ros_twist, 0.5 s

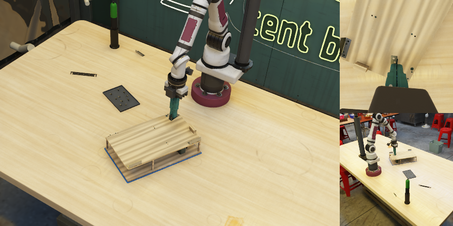R 311 -9 113, 5 0 -100, -15 -99 -1, 0. Camera 1498 624 1301, -66 -36 -66, -52 85 5

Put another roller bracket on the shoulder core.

twist: {linear: {x: -0.067, y: -0.062, z: -0.034}, angular: {x: 0.02, y: 0.06, z: -0.56}}
gripper: {position: 0.000}
